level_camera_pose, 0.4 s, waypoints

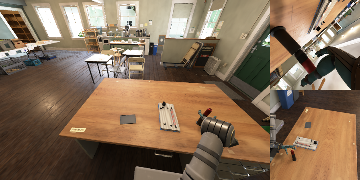R 573 577 459, 60 6 79, -80 8 60, 81, tips 13 -10 103, 18 89 104, 4 90 105. Base. Camera 732, 0 59 80, 100 0 0
R643644365560506579420508560081t500500500i500500500m500500500 B500500500

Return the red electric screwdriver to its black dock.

R639639359560506580420508560081i500499501
